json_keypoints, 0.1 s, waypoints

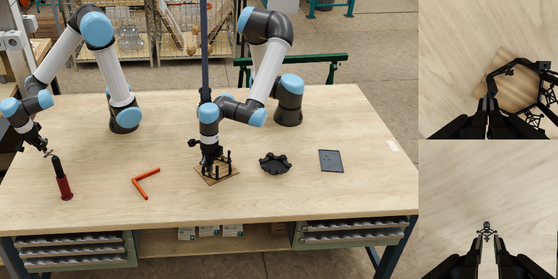R 286 -760 59, -26 12 -96, -40 -92 -1, 20. L 485 -11 71, -1 0 -100, -85 53 1, 2. Camera 1720 -78 1168, -79 4 -61, 6 100 -1
{"right": {"points": [317.9, -774.8, 174.2, 294.3, -742.2, 59.4, 278.5, -778.8, 59.2]}, "left": {"points": [486.5, -11.8, 190.6, 475.6, -5.5, 70.8, 493.9, -17.0, 70.4]}}

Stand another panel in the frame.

{"right": {"points": [317.7, -775.4, 174.2, 294.3, -742.4, 59.5, 278.4, -778.9, 59.1]}, "left": {"points": [485.3, -11.6, 190.6, 474.5, -4.8, 70.7, 494.5, -17.3, 70.5]}}
